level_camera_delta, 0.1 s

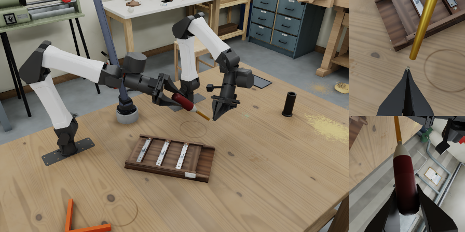R 10 549 880, 95 26 -20, 32 -61 72, 35. L 150 687 958, -22 85 -48, -65 24 72, 2. Camera 782, -1 58 82, 100 2 0

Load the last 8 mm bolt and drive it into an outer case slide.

R500500500500500500495 L494497497500500500498
